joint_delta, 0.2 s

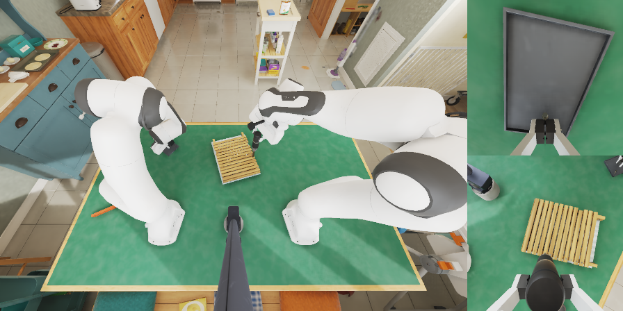R joints 17 -20 10 150 37 58 -117, 381 -122 1033, -23 41 -89, 87 50 1, 36. L joints 26 25 -27 145 43 16 -157, 484 430 789, 0 0 -100, 90 -44 0, 2. Head 0 60. Camera -93 0 1656, 50 0 -87, 0 -100 0

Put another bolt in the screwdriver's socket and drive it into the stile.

R500503499499501499498490 L500500500500500500500498 E500500
